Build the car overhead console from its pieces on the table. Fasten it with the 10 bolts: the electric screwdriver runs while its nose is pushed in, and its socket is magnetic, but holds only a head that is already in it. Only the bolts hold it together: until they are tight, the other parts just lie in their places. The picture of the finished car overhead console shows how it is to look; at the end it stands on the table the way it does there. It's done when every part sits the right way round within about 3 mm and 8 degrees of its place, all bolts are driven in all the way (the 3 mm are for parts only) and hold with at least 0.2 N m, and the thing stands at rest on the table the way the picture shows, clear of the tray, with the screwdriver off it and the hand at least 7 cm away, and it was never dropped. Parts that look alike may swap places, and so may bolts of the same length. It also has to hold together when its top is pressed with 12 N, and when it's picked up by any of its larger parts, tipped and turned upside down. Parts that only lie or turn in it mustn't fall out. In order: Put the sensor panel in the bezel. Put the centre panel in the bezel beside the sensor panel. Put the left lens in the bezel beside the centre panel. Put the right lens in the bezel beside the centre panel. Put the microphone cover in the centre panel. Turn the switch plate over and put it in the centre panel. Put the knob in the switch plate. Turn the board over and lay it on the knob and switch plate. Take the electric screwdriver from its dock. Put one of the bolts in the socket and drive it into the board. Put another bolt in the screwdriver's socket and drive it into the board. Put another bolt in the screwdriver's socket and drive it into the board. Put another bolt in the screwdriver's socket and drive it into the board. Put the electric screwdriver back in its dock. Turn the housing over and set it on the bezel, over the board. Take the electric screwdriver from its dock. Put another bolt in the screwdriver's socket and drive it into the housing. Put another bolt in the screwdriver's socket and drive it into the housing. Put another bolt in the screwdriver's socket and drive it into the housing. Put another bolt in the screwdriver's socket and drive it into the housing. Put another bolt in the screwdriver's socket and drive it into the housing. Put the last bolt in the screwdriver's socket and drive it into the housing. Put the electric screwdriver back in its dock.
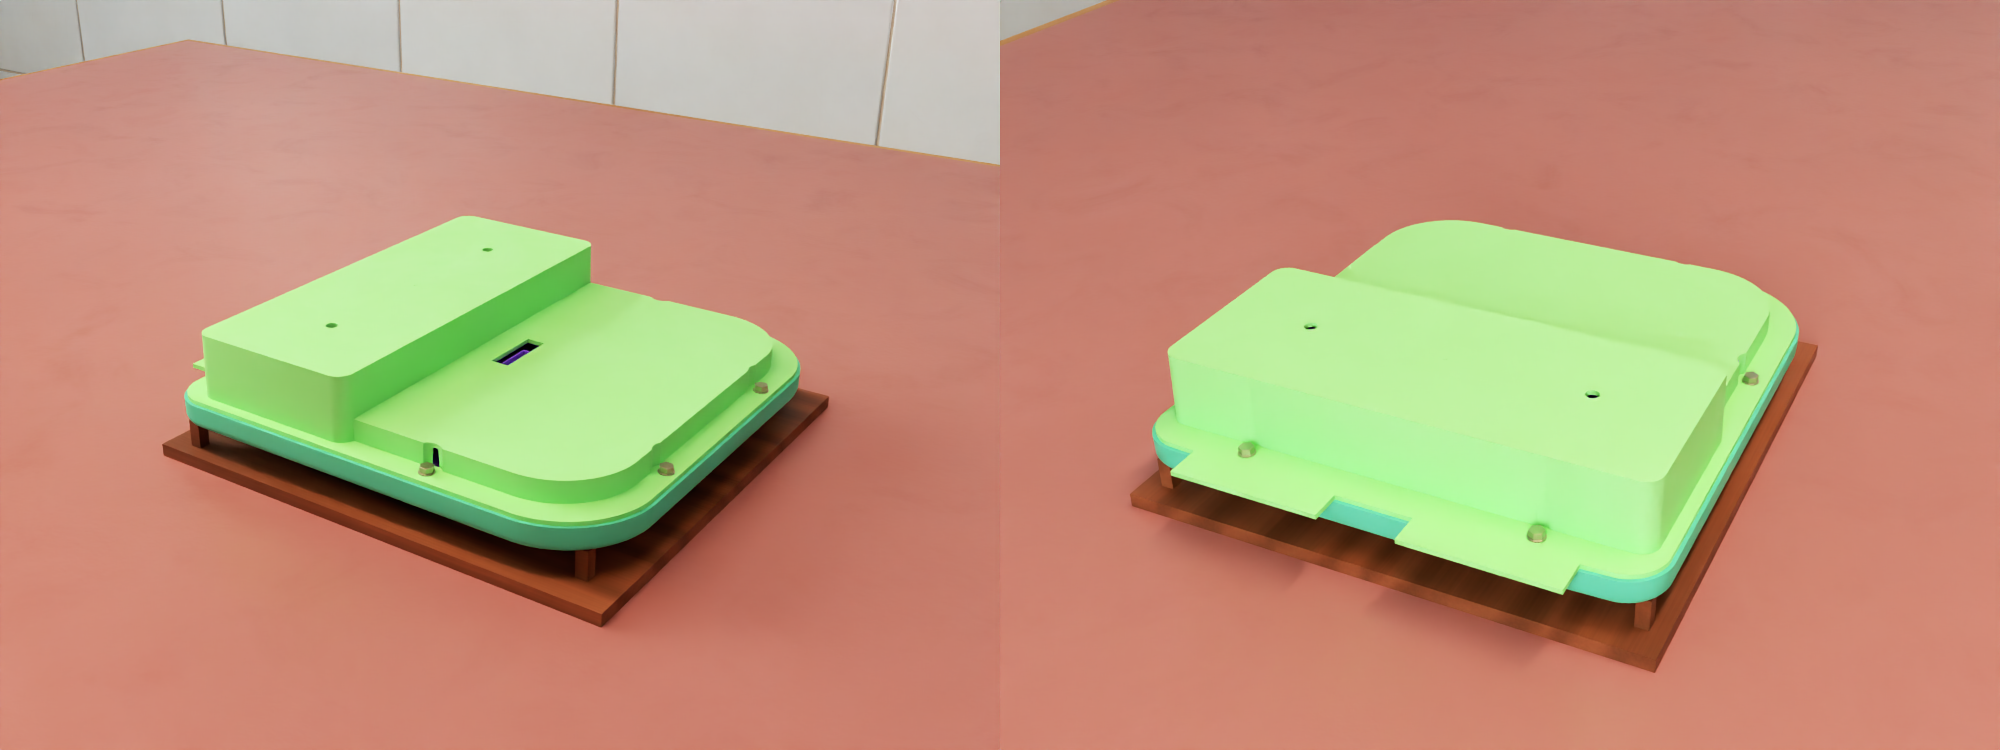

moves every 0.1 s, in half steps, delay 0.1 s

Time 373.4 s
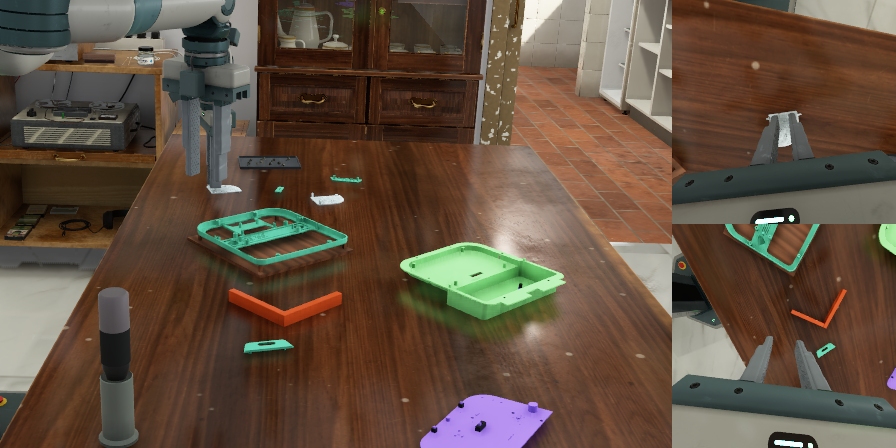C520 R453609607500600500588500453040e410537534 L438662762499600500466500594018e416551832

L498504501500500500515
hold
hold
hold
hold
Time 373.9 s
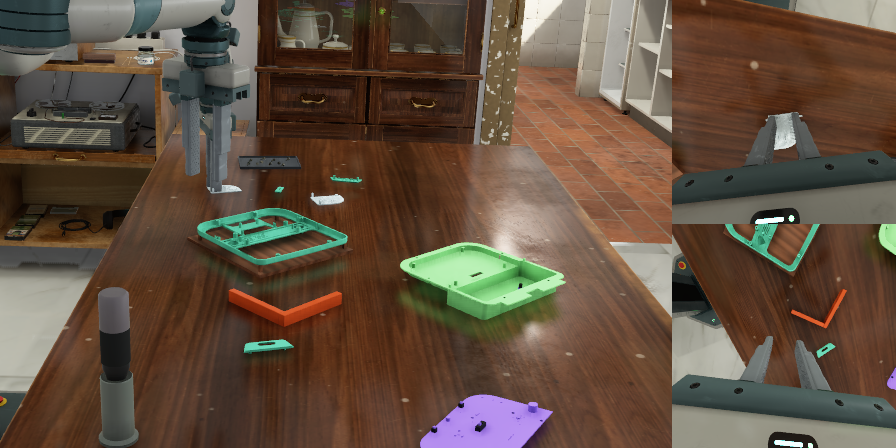C520 R453609607500600500588500453040e410537534 L438663762499600500466500594028e416551832

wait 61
L498492501
L498472501
L499450490499494498500
L502432468499482498500
L504432439500464500500e541486470
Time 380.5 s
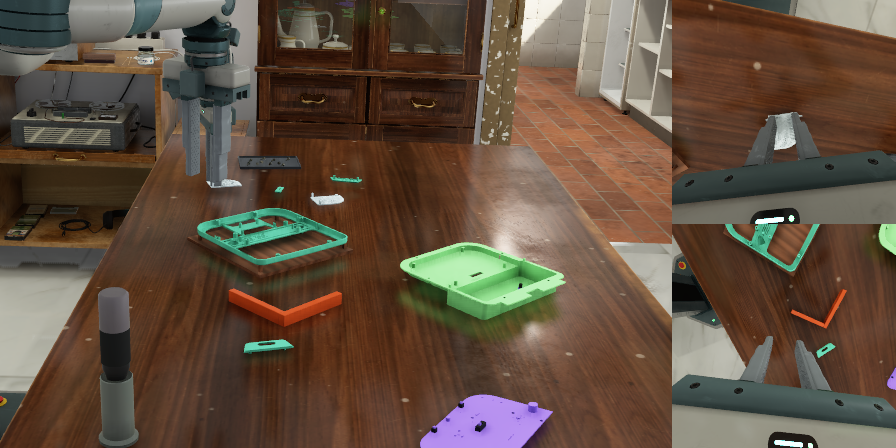C520 R453609607500600500588500453040e410537534 L438658762500600500464500593028e416550833

L509448406500444500500
L515468384500428500500
L516484373500420500500
L518490372500418500500e585542397
L520488372500418500500
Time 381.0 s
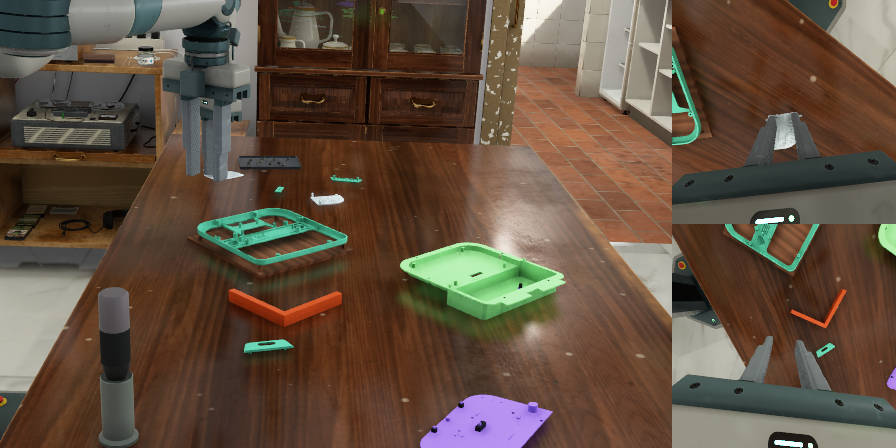C520 R454609607500600500588500453040e410538534 L441650741500600500428500570027e428552822

L520486372500418500500
L522488371500418500500
L522488371499416498500e559540386
L524488371498416499500
L526486370498416499500
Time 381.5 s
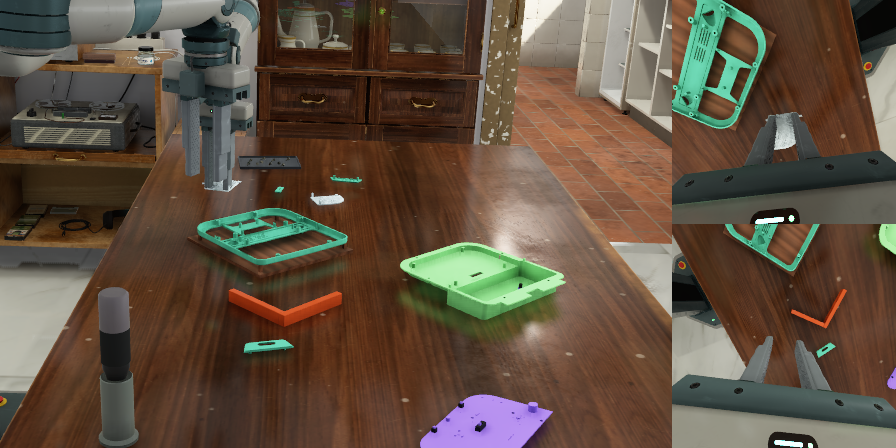C520 R453609607500600500588500453040e410537534 L446648714499600501402499517028e444560799

L524488371498418499500
L523492373499418498500
L519492374499418498500
L517496381499422498500
L515504398499432498500e509528400
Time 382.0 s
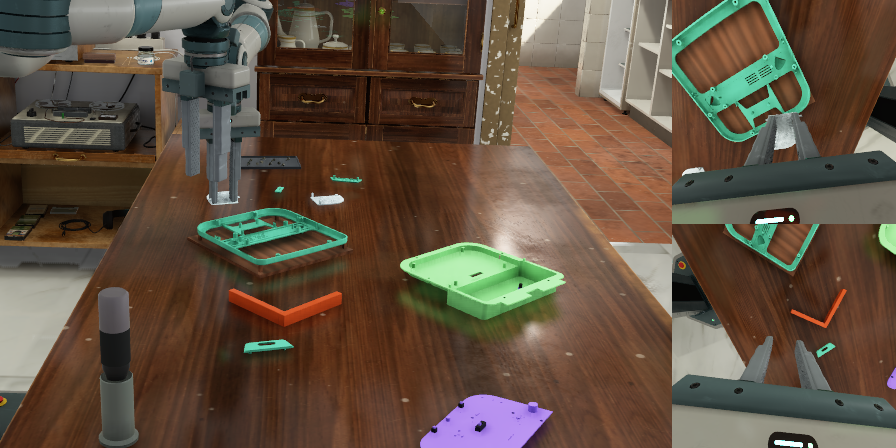C520 R453609606500600500588500453040e410537534 L451646688499600500409499459028e452568774

L514518423499448498500
L510530456499468498500
L507532481
L503526497
L501516502
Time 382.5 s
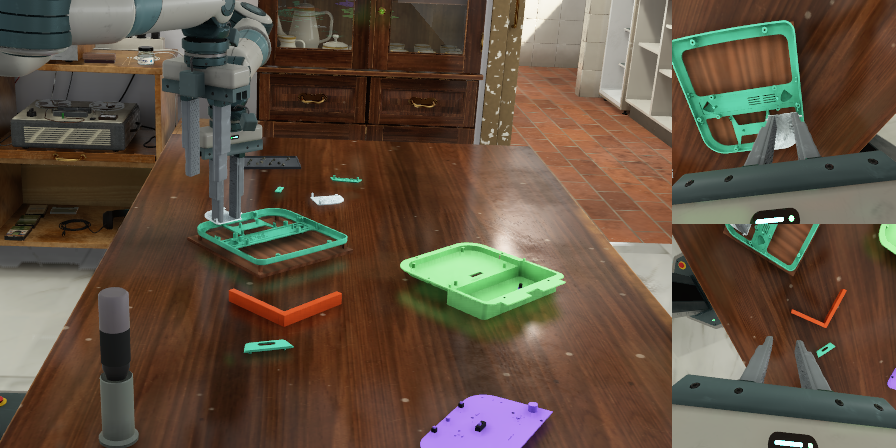C520 R453609606500600501588500453040e410537534 L454651675499600501425500434028e453574759

hold
L501502502
L501502502
hold
hold
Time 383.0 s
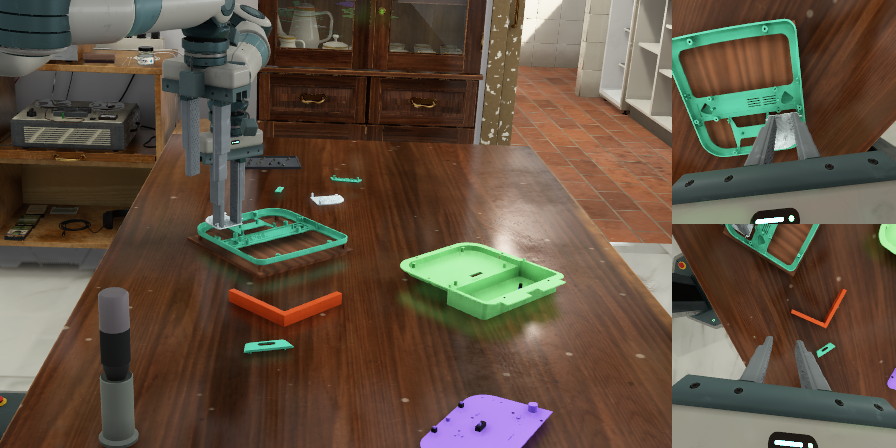C520 R453609606500600501588500453040e410537534 L454652675500600500425500434028e452575759

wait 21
L499498502501500502500
L497502503500498508500
L497504503500496515500
L497508503501496518500
L497508505501496518500
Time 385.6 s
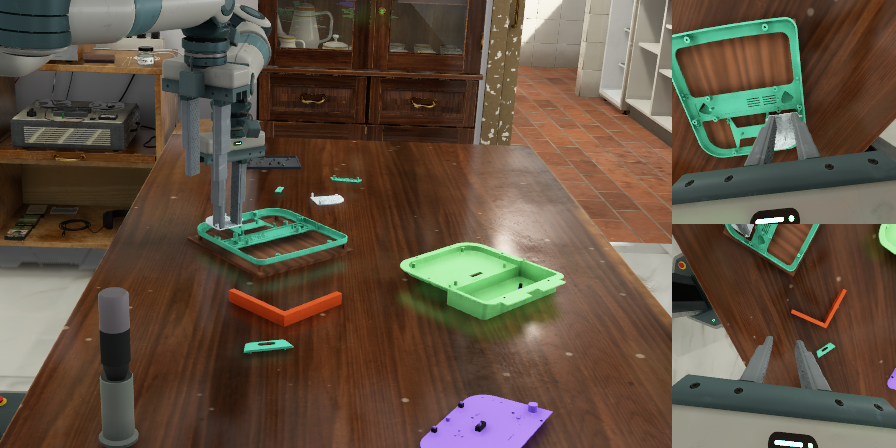C520 R453609607500600501588500453040e410537534 L454653675496600500425497434028e452576759

L497508503
L497508503500498506500
L498508501
L498506501
L500506500
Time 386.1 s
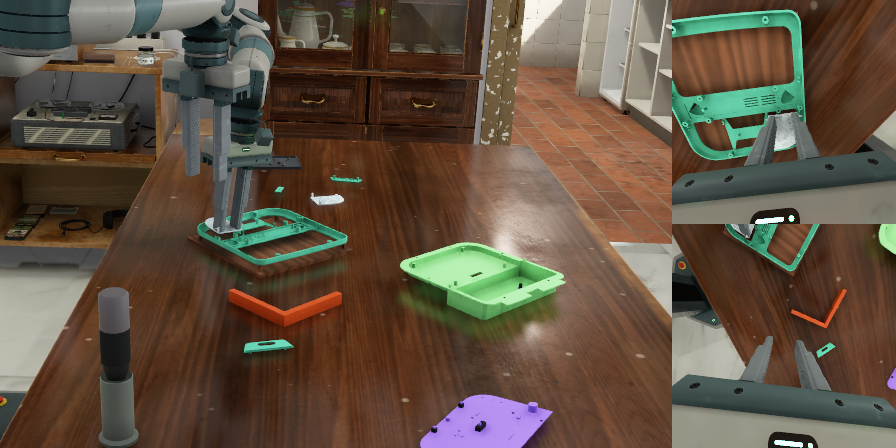C520 R453609607500600501588500453040e410537534 L454655676488599501427491432028e451577759

L500504500498500499500
L500504500497500497500
L500502500495500495500
L500502500492500494500
L500504500492500492500
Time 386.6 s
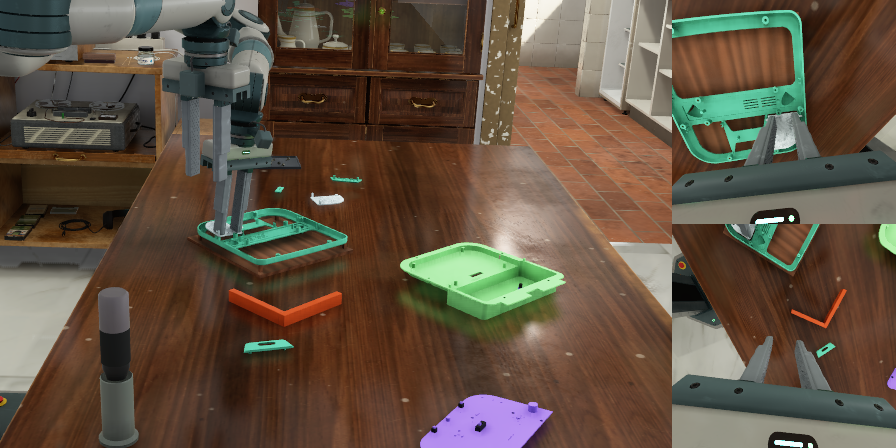C520 R453609607500600501588500453040e410537534 L454656675489599499427491432028e451578759

L500506500492500494500
L501506502495500495500
L501504502497500497500
hold
L499502502501502496500
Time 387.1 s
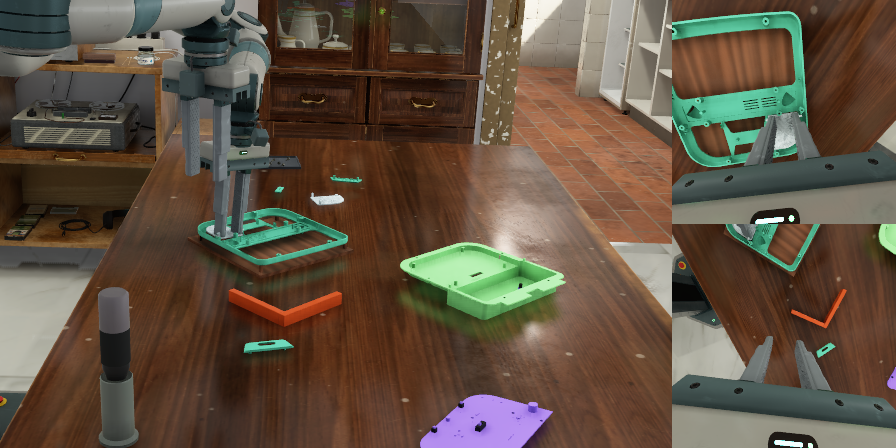C520 R453609607500600501588500453040e410537534 L455658675493600495427491433028e450579762

L499502502503502495500
L499502502505502495500
L499502502505500495500
L498502501505500495500
L498500501505500495500
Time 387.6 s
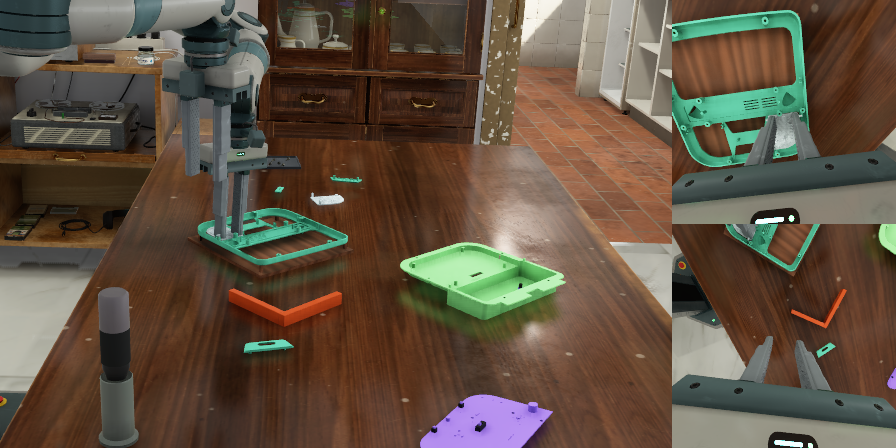C520 R453609607500600501588500453040e410537534 L455658675496600497426495433028e450579761

L498500501
L498498501501500498500
hold
hold
hold
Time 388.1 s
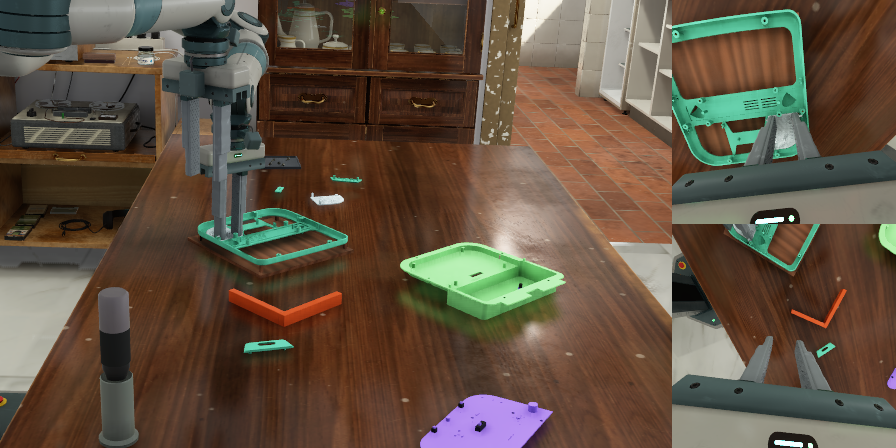C520 R453609607500600501588500453040e410537534 L455659675498600499426498433028e450579760

hold
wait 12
L499500502500500500492
hold
hold
hold
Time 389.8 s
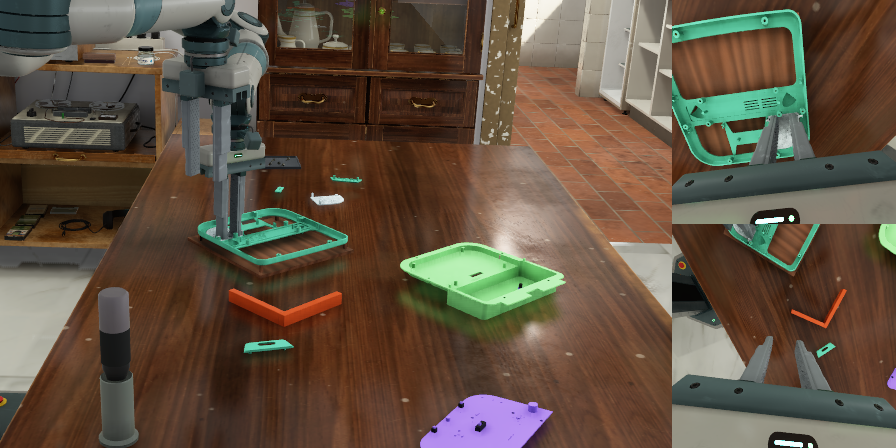C520 R453609607500600501588500453040e410537534 L455659675498600499426498433020e450579760

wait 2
L498496501
L498486501
L498472501
L498460501
L498458501
L498468501
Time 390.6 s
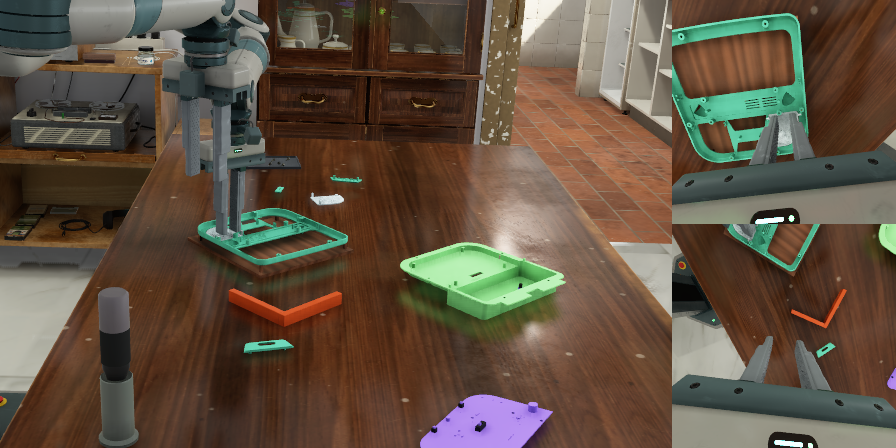C520 R453609607500600501588500453040e410537534 L455655675498600499426498433020e451577760

L498482501
hold
hold
hold
hold
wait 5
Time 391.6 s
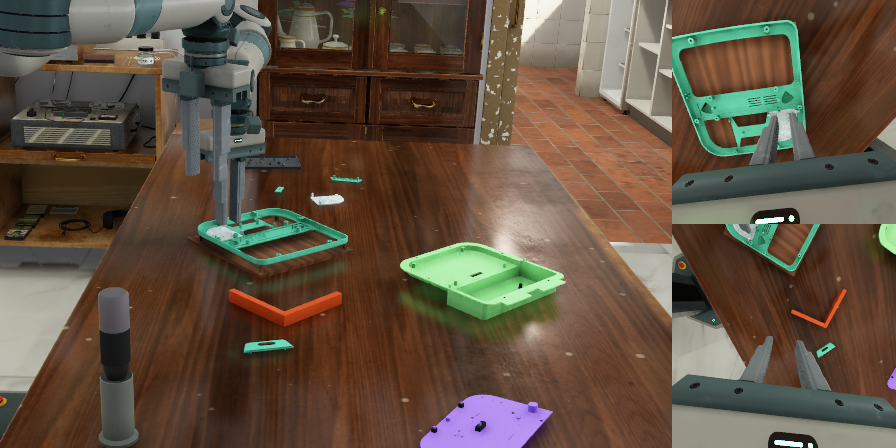C520 R453609607500600501588500453040e410537534 L455652675498600499426498433020e452575760

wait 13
L497500503499500498500
L497508505499502496500
L496518509498504494500
L496526509
L498530507
L497524503
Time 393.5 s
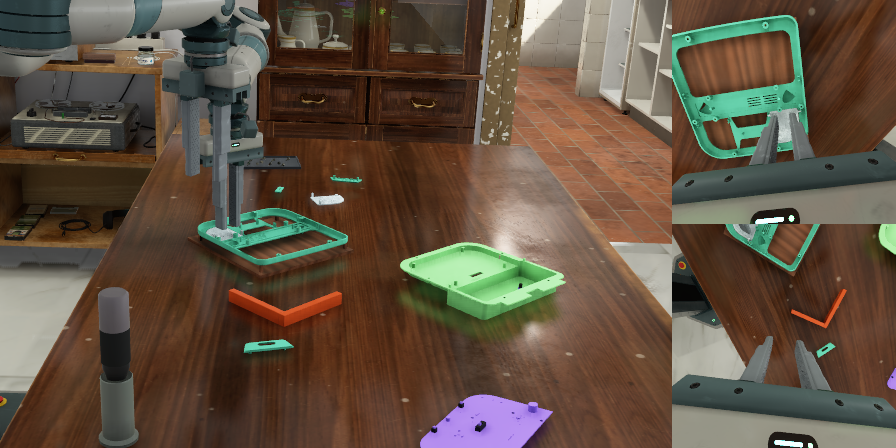C520 R453609607500600501588500453040e410537534 L455655676501600499424499434020e451577761

L498516501
L498506501
L498504501500500500513
hold
hold
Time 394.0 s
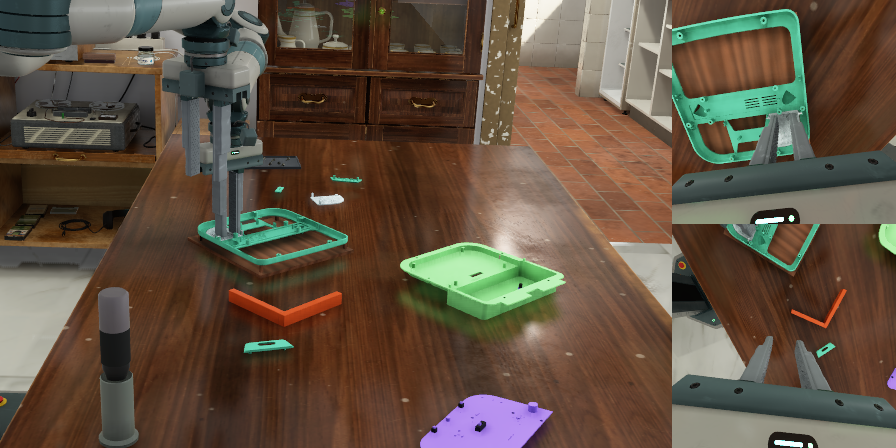C520 R453609607500600501588500453040e410537534 L455658676501600499424500435028e450579761

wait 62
L498498501
L496496501
L499496502
L499498502
hold
L496500501
hold
hold
hold
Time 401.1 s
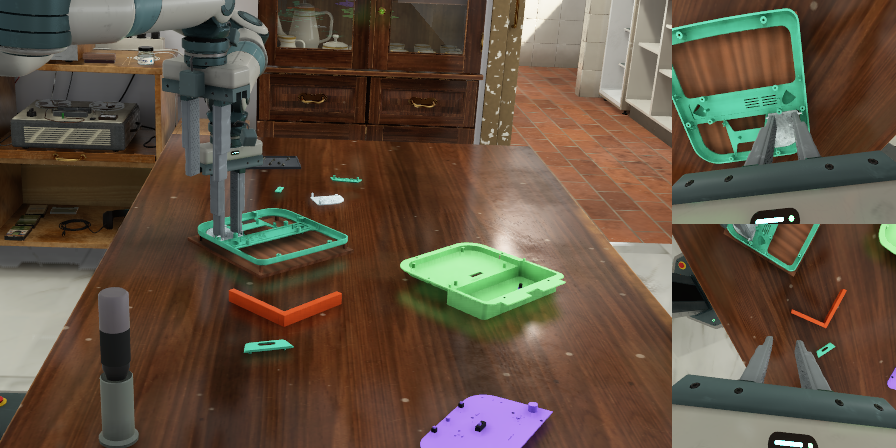C520 R453609607500600501588500453040e410537534 L454658676501600499424500434028e450579761

hold
hold
L498500501500500500492
hold
hold
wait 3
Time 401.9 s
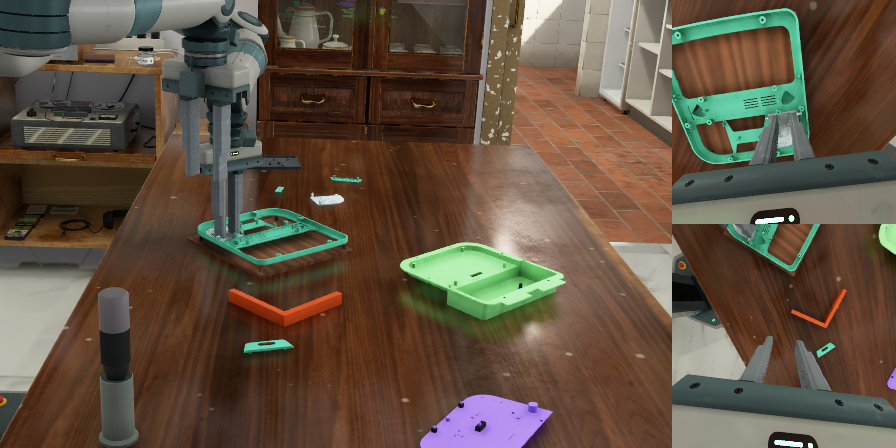C520 R453609607500600501588500453040e410537534 L454658676501600499424500434020e450579761

L499494502
L499482502
L500468500
L498458501
L498456501
L498468501
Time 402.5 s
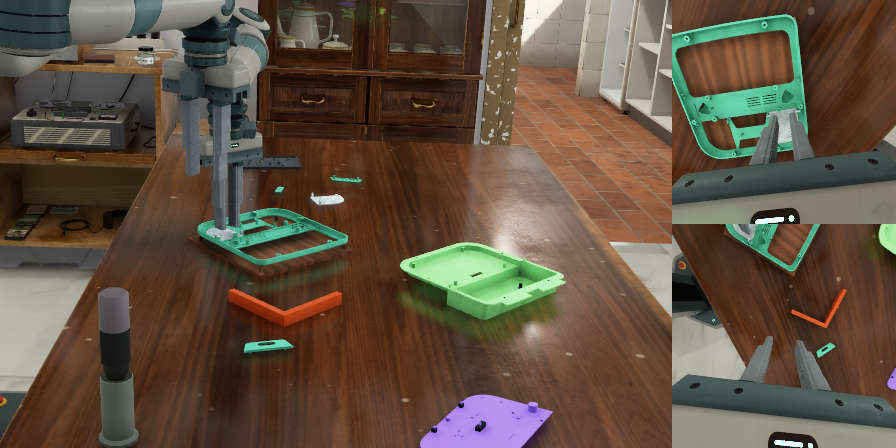C520 R453609607500600501588500453040e410537534 L454653676501600499424500434020e451577761

hold
hold
L499496502
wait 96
L498496501
L497478503
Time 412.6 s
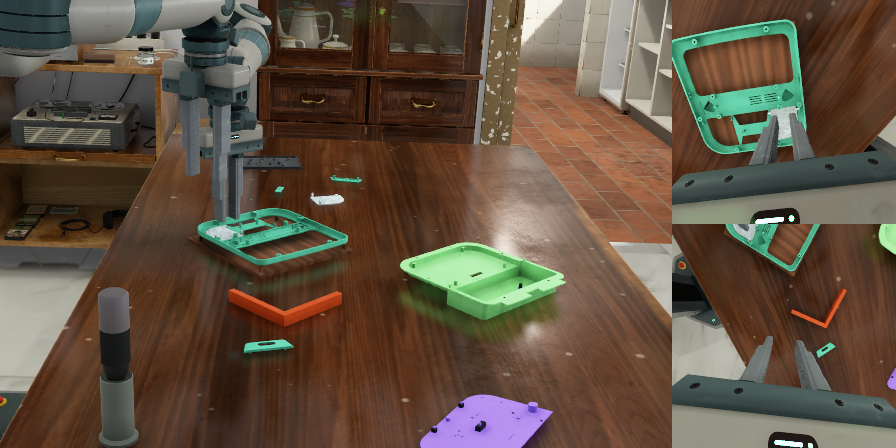C520 R453609607500600501588500453040e410537534 L454650676501600499424500434020e452575761

L500458508500504500500
L514448534500522500500
L530454562500542500503
L549476592500564500500
L562496609500578500500e495448595
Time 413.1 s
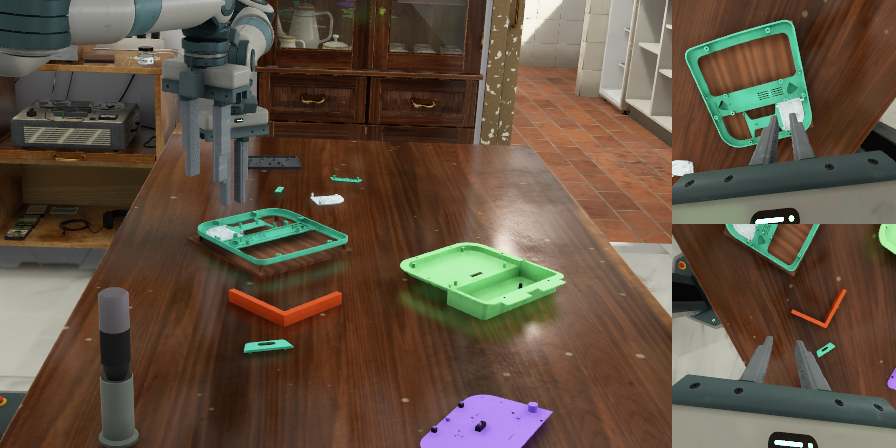C520 R453609606500600501588500453040e410537534 L457643681501600499416500446023e453570765

L568512616502586499496
L568516616502588499500
L566514617502590499500
L564510619500590500500
L565508621500590500500
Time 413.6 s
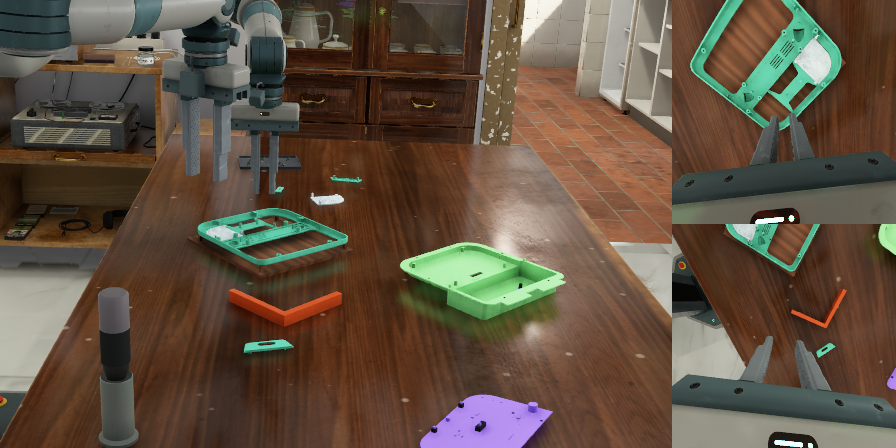C520 R453609607500600501588500453040e410537534 L471645705500600499400500504019e451560785

L565510623500590500500
L565512621502590499500
L566512619502590499500
L564514619502590499500
L566516617502588499500
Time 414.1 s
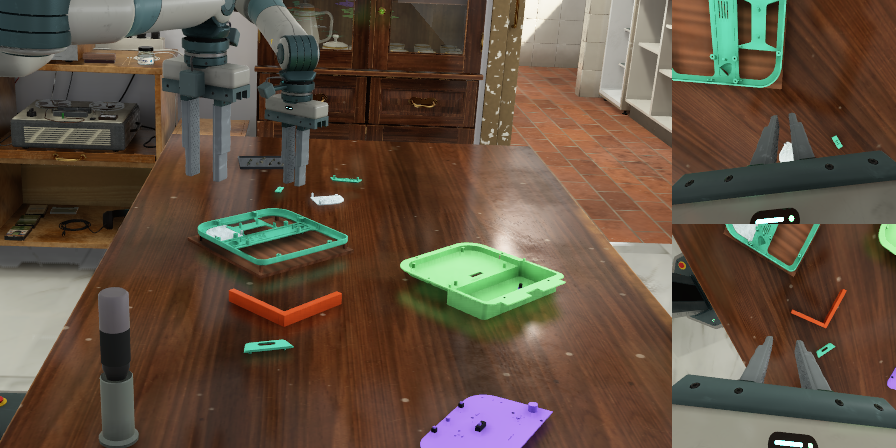C520 R453609607500600501588500453040e410537533 L485648730500600499423500564019e445555800

L560520610500582500500
L550528596500572500500
L530534569500550500500
L514538536
L505530511
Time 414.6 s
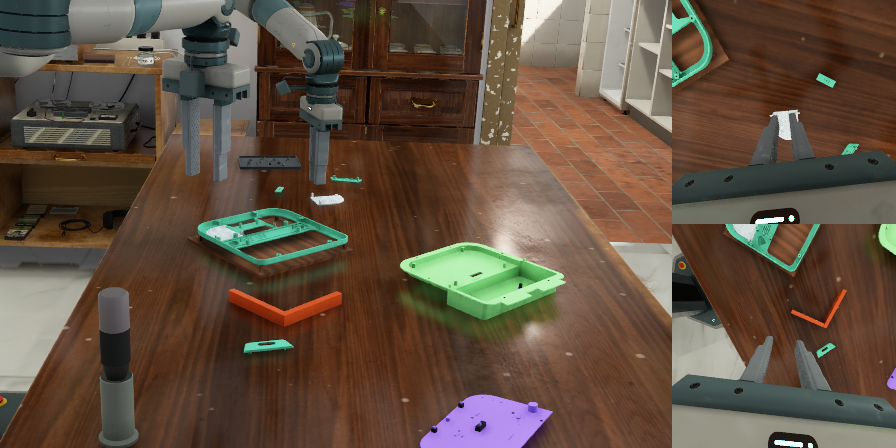C520 R453609607500600500588500453040e410537533 L495653749499600499463500593019e440554807

L502518501501502498500
L503508497
L502504499
hold
hold
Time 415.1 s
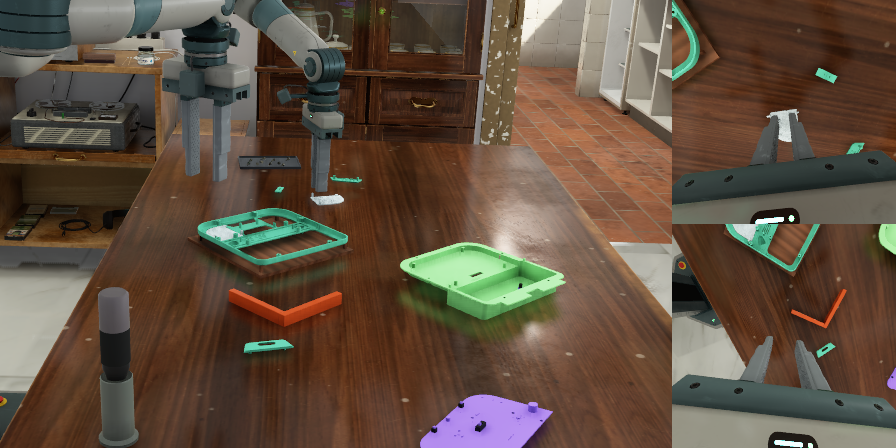C520 R453609607500600500588500453040e410537533 L496657750500600500465500594019e440557806

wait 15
L498504501
L498512501
L498522501501500502500
L498528501
L498526501
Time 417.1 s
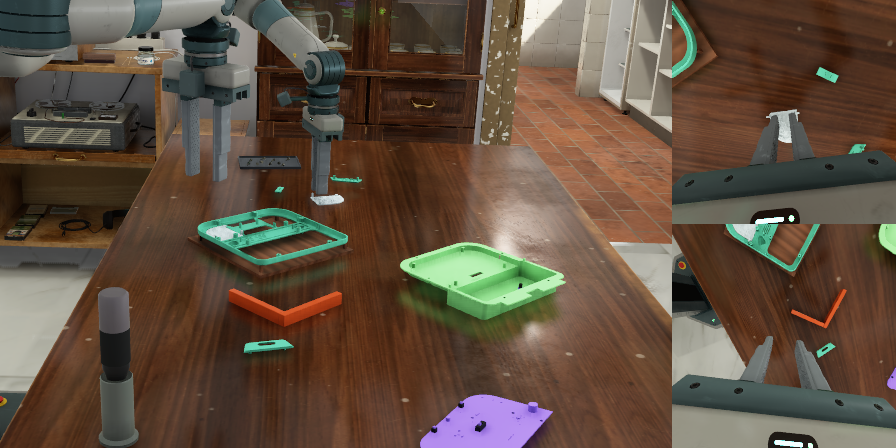C520 R453609607500600500588500453040e410537534 L497659750500600500465500594019e441558805

L498520501
hold
L498504501
L498500501500500500514
hold
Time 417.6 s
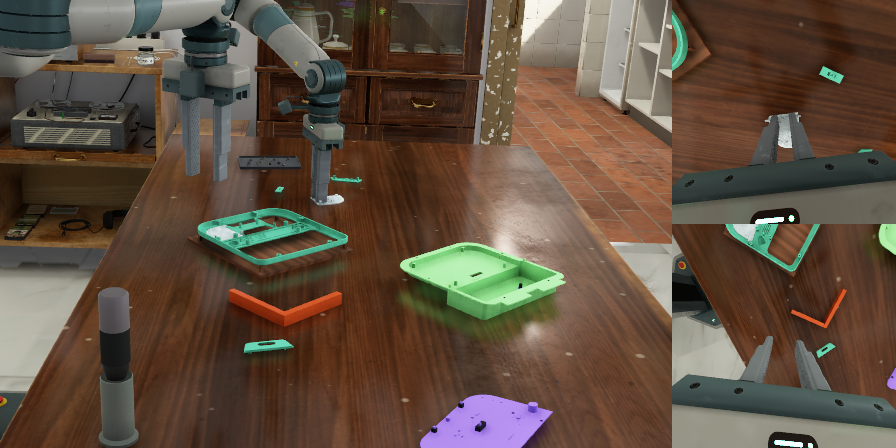C520 R453609607500600500588500453040e410537534 L497663750499600500465499594019e441560804

hold
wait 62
L498496501
L498480501
L496460499e504474505
L489438484499484498500
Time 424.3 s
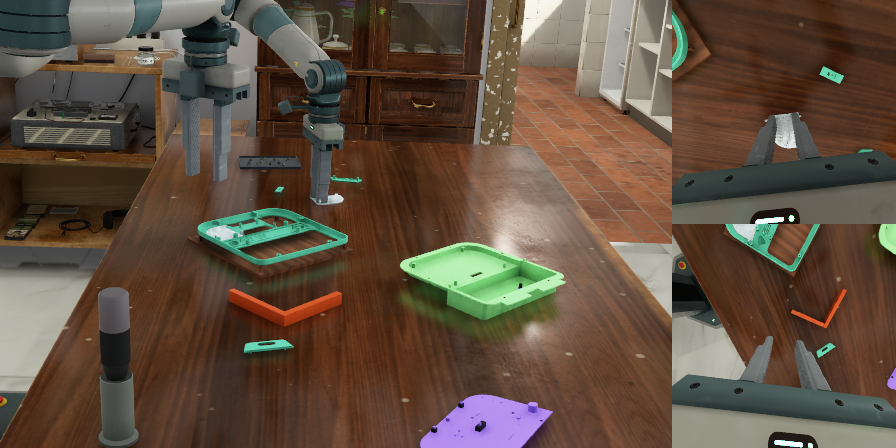C520 R453609607500600500588500453040e410537534 L497663750499600500465499594028e441560804

L482428466501464498500
L474438437502434499500
L470456415500412500500
L466474400500396500500
L463480396500388500500
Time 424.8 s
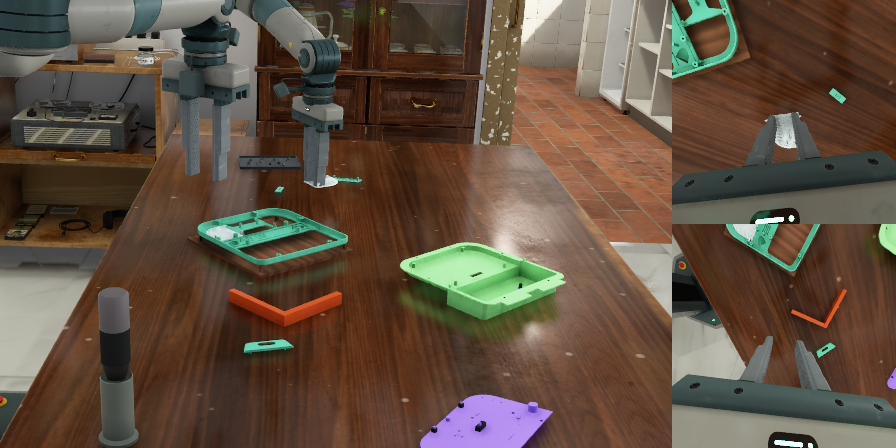C520 R453609607500600500588500453040e410537534 L493651741499600501439499579028e443554803

L460484393500386500500
L460484393499384498500
L462488392499384498500e527520432
L468486393498386499500
L473486395498388499500
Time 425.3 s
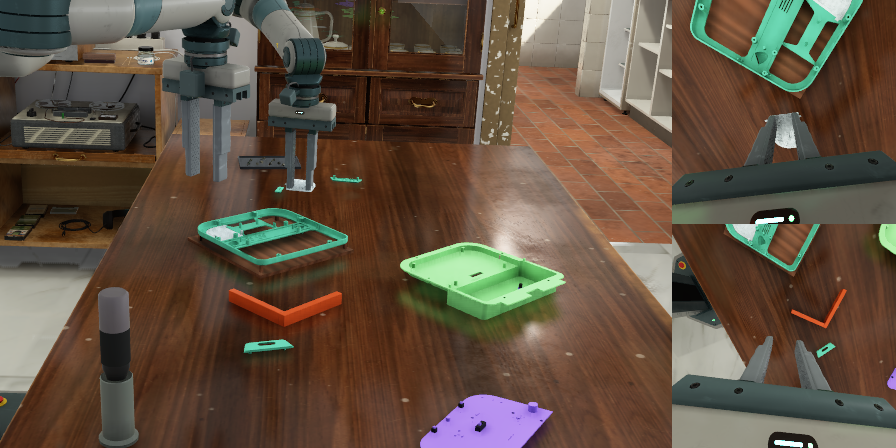C520 R453609607500600500588500453040e410537534 L486647719499600500401499510028e448558792

L474486399498392501500
L476496415500408500500
L477510434500428500500
L485526461499454498500
L491538482
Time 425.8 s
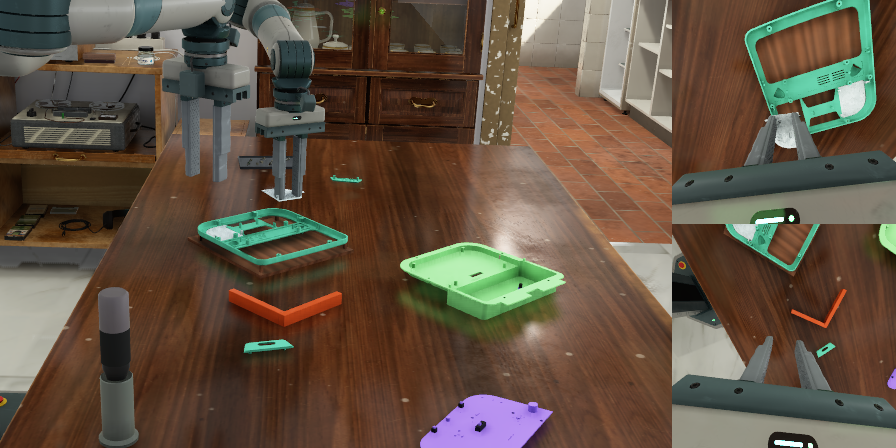C520 R453609606500600501588500453040e410537534 L481646699499600500418499442028e452562778

L497534497
L498522501
hold
L496502501
L497500503
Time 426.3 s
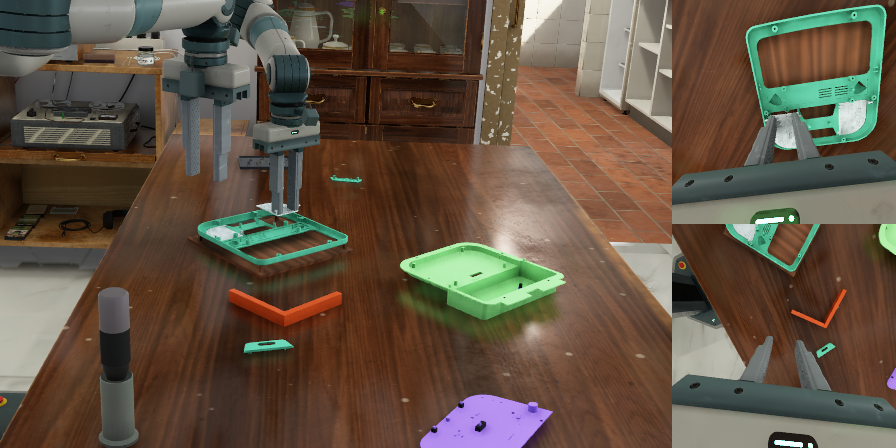C520 R453609607500600500588500453040e410537534 L480652697500600500425500434028e452567775

hold
hold
hold
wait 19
L499500502502500499500
L499502502508500500500
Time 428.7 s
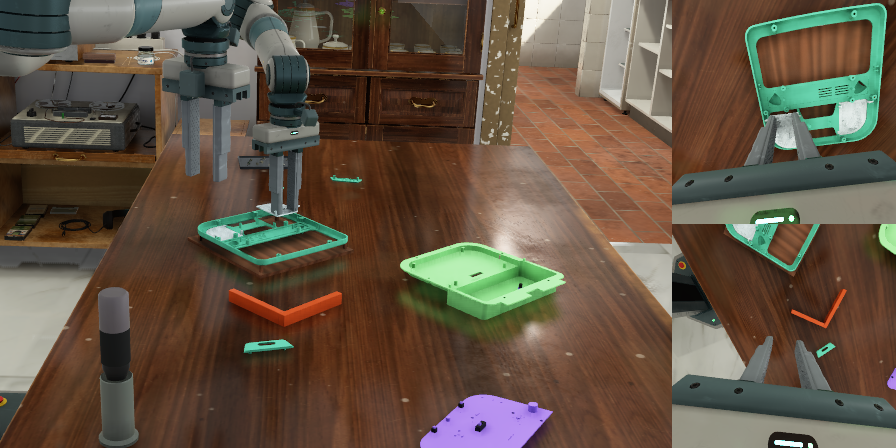C520 R453609607500600501588500453040e410537534 L480652697500600500425500434028e452567775

L497504503513500501500
L496506501517498501500
L497508503515498500500
L497510503
L497510505
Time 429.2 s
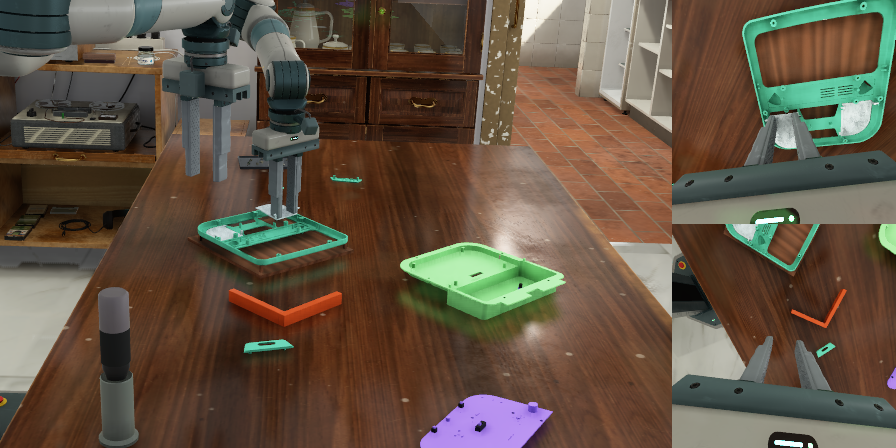C520 R453609606500600501588500453040e410537534 L480654697499600509425505434028e453567770

L497510503
hold
L498504501
L500502500498500499500
L500502500497500497500
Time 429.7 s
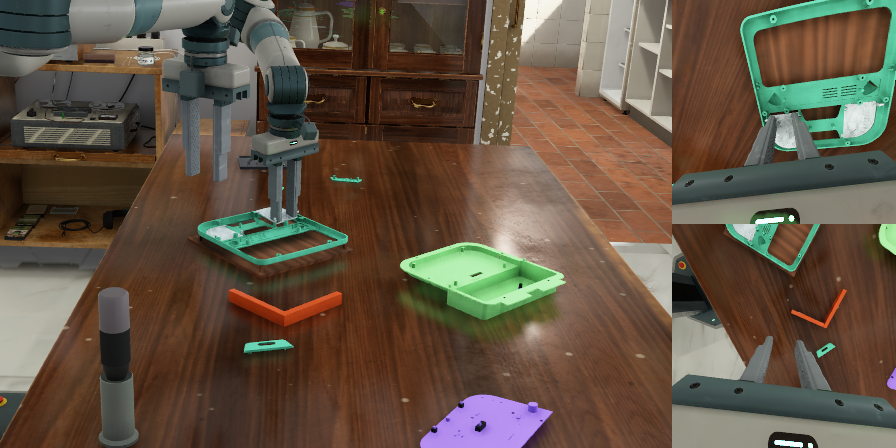C520 R453609607500600501588500453040e410537534 L480656697500600509425506434028e453567769

L500502500495500495500
L500504500492500494500
L500506500492500492500
L500506500492500494500
L498506501495500495500
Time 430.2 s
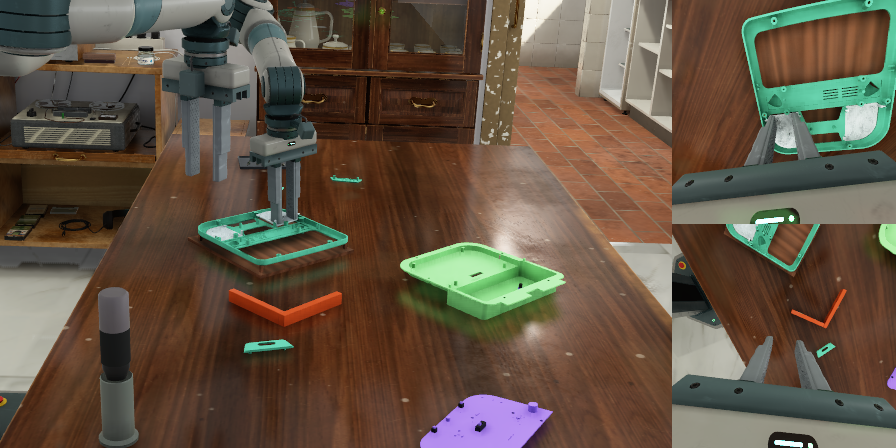C520 R453609607500600501588500453040e410537534 L480657697503600505425506434028e452569772

hold
L498502501496500501500
L498502501497500503500
L498502499495498505500
L498500499495498505500
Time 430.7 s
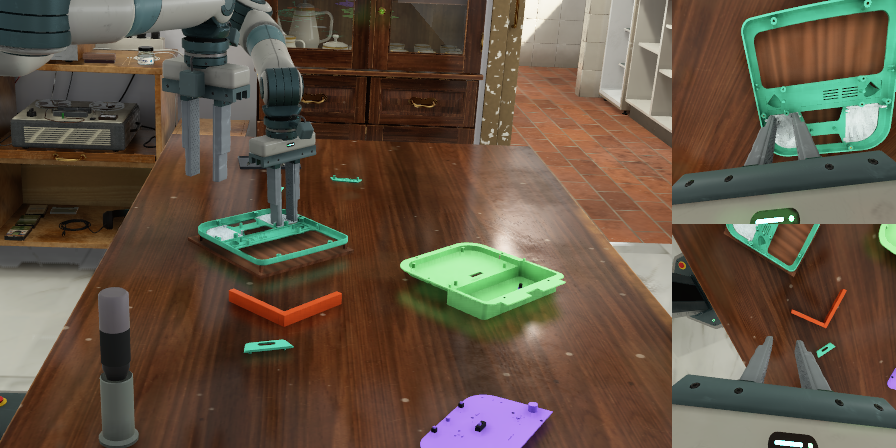C520 R453609607500600501588500453040e410537534 L480658697504600502425504434028e451569773

L498500499495498505500
L498500501495500505500
L497502503495500504500
hold
L496502501
